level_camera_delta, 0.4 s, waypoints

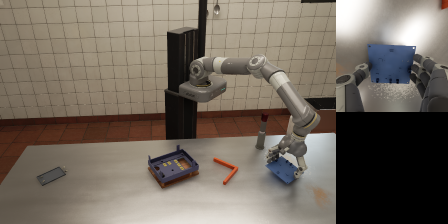R 537 834 1014, -8 99 13, -55 -15 82, 106, tips 0 -66 176, 30 63 178, 0 63 178, -30 64 178. Base. Camera 883, -1 47 88, 100 2 0

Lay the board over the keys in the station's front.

R499505501500500500501t500500500i500500500m500500500r500500500
